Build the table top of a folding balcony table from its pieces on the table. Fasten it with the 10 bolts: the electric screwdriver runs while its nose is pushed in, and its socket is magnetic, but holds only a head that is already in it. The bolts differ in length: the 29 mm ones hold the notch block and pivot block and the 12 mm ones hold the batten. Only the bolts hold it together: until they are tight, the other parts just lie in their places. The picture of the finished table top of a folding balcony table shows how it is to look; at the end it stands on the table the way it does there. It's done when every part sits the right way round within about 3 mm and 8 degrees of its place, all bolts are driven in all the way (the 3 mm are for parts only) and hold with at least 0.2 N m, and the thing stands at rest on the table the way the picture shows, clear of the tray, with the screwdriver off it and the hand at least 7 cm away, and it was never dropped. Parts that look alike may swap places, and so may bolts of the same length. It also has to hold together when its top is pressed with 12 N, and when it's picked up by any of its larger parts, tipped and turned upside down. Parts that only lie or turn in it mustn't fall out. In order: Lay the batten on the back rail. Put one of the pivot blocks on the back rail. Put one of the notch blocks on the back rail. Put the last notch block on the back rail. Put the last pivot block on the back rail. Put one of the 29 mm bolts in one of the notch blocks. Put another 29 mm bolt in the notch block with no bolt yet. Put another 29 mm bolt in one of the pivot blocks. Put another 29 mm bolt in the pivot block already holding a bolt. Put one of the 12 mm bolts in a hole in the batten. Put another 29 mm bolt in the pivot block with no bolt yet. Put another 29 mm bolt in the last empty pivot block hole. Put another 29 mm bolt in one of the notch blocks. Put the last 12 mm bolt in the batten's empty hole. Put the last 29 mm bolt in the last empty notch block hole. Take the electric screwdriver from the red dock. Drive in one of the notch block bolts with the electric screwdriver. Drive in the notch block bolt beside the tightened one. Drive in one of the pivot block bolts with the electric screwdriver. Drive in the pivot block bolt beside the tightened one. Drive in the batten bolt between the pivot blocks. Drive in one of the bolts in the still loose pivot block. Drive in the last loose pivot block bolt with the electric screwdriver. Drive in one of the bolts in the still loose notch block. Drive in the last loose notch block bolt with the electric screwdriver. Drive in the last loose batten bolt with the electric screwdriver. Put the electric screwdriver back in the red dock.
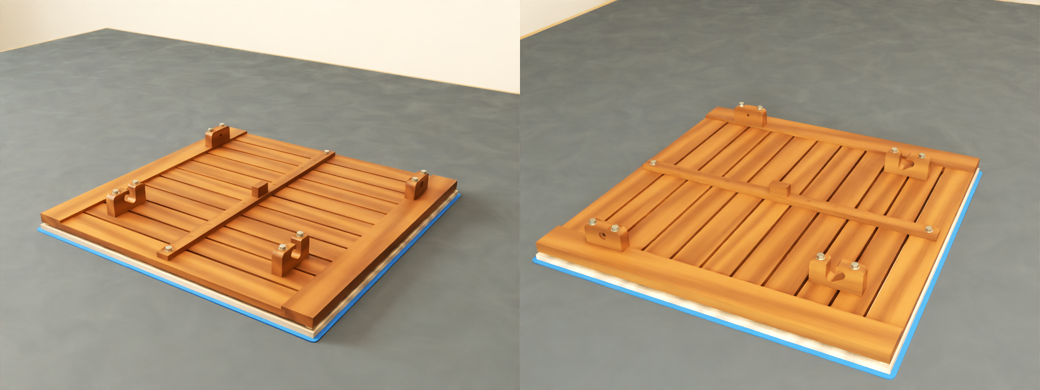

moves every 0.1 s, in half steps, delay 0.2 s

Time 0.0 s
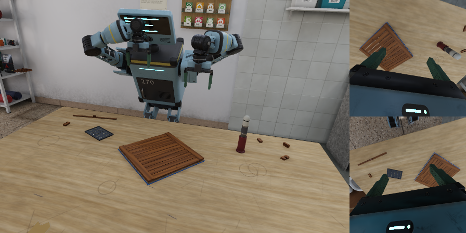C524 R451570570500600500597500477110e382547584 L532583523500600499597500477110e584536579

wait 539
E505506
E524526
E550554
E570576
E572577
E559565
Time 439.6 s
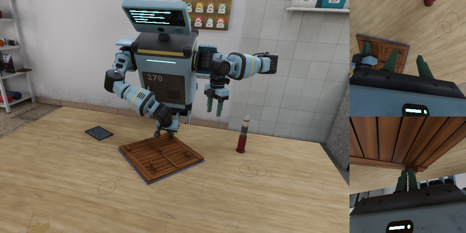C524 R503653522523582552407503536006e426581528 L551605490499600499558500418050e617551529

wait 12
R500500500500500500514
R500500500500500500505
hold
hold
R500500500500500500503
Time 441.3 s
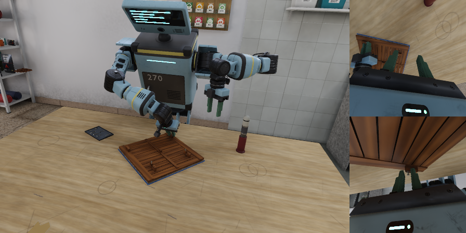C524 R503653522523582552407503536011e426581528 L551605490499600499558500418050e617551529

hold
R500496498
R500488498
R499478496500500500504
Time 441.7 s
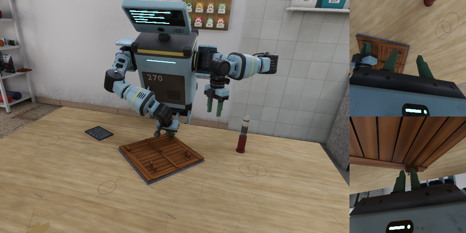C524 R503653522523582552407503536014e426581528 L551605490499600499558500418050e617551529

R496468493
R496466493500500500510
R499474494
R499484496
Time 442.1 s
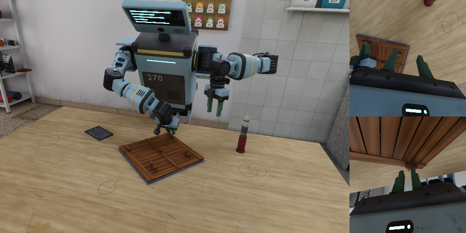C524 R503648521523583552407503536018e425579527 L551605490499600499558500418050e617551529

R500492498
hold
hold
hold
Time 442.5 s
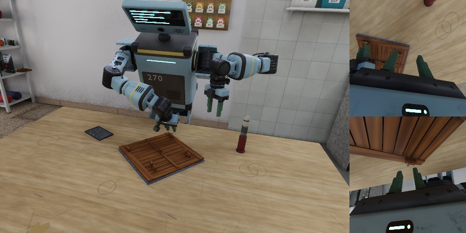C524 R503644521523583552407503536028e425576527 L551605490499600499558500418050e617551529

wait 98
R500496500
R496486501500498498500
R488482501499492494500
R473490501497482488500
R463498501496476484500
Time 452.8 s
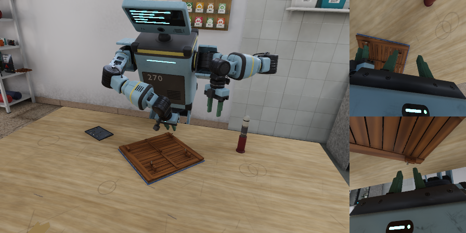C524 R502642521523582552406505534028e423575527 L551605490499600499558500418050e617551529

R459500500495472481500
R459500500493470481500
R457500501493470481500
R457502501495472479500
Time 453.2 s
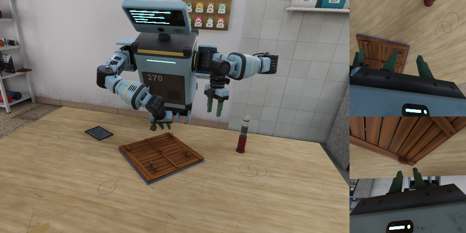C524 R494642521524581553403517517028e417576528 L551605490499600499558500418050e617551529

R455502501495472479500
R455502501493470481500
R455502501493470481500
R453504503495472479500
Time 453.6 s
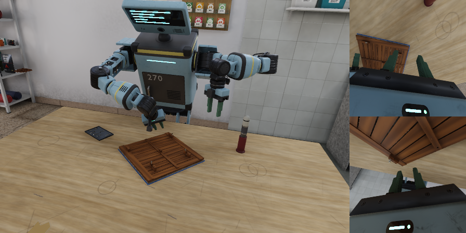C524 R483642521524580554406534491028e406578530 L551605490499600499558500418050e617551529

R453504503495472479500
R455504503495472479500
R457502501493472479500
R455502501493472479500
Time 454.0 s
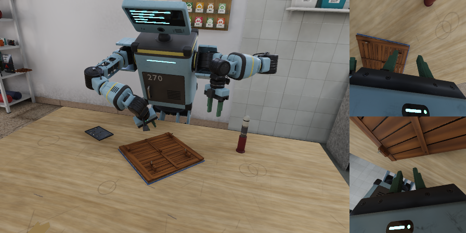C524 R474643522525579556416546472028e400580533 L551605490499600499558500418050e617551529

R454502505494472477500
R454502507494472477500
R456500505494472477500
R457500502495474479500
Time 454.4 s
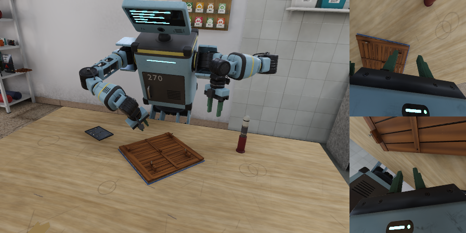C524 R463643523527578557435558451028e390582538 L551605490499600499558500418050e617551529

R457502503492474477500
R455504503492474477500
R455504503494474477500
R455504501494474477500
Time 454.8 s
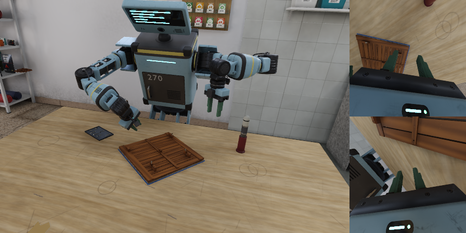C524 R455643523528576558455564438028e385584541 L551605490499600499558500418050e617551529

R455504501492474475500
R455504501492474475500e476498518
R457502501492474475500
R456502499492476475500
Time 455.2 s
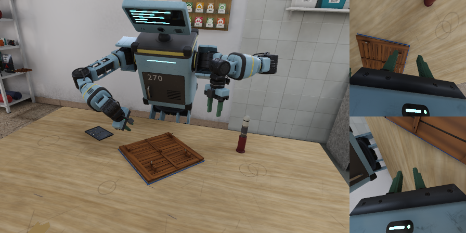C524 R443644524530574560484566427028e378585547 L551605490499600499558500418050e617551529

R457506501492476475500
R457506502492476475500
R457504502492476475500
R457502502492476475500
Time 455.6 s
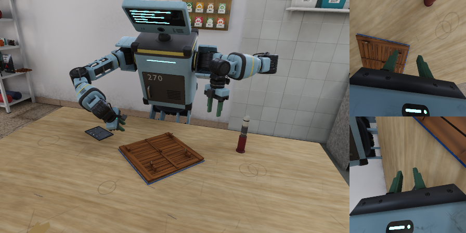C524 R434645524533572561510562422028e374586551 L551605490499600499558500418050e617551529

R457502502490476476500
R455504503489476474500
R455504501489476474500
R459502500489478474500
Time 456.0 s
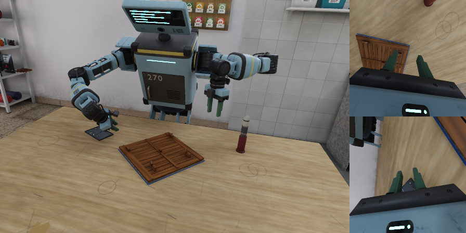C524 R425646524535570562532553422028e371587554 L551605490499600499558500418050e617551529

R459500502489478474500
R459500502489478474500
R457500501489478474500
R457502501489478474500
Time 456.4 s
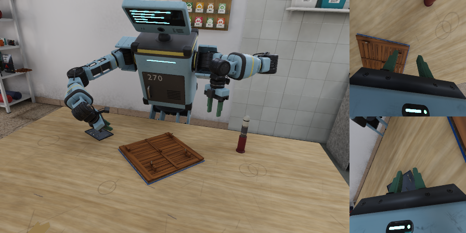C524 R415646524539567563557536426028e367588559 L551605490499600499558500418050e617551529

R454502499487480474500
R455502501487480474500
R460502504487480474500
R466504504490482478500
